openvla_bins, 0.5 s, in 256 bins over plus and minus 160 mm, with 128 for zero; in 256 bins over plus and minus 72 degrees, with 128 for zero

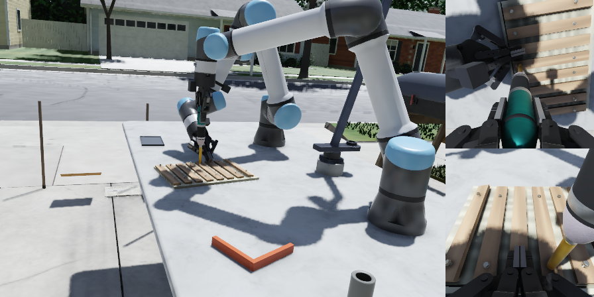R -53 28 1421, 36 73 -58, -88 6 -47, 0. L -74 -118 1354, -9 96 26, 32 28 -91, 29. Camera 443, 7 -96 -26

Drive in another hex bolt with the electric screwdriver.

128 128 128 128 128 128 0 128 127 128 128 128 128 59
